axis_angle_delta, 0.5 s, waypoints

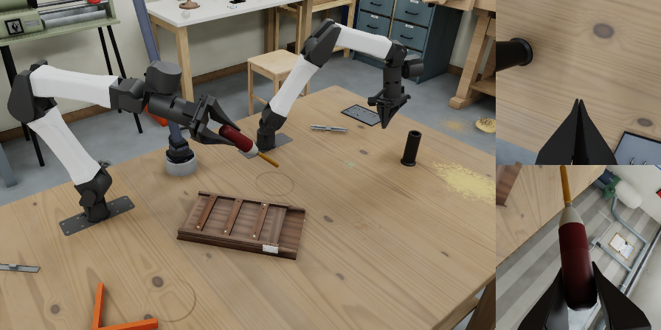R 323 -6 277, 73 62 -28, -35 70 63, 35. L 295 623 74, 20 1 -98, -98 -5 -20, 2. Camera 1027 -464 782, -67 47 -58, 59 81 -2

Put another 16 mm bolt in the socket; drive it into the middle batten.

right position: 0.0 0.0 0.0; gripper: 3.0
left position: -6.7 8.7 -1.2; rotation: 0.61 0.79 0.08 6.1; gripper: 0.8
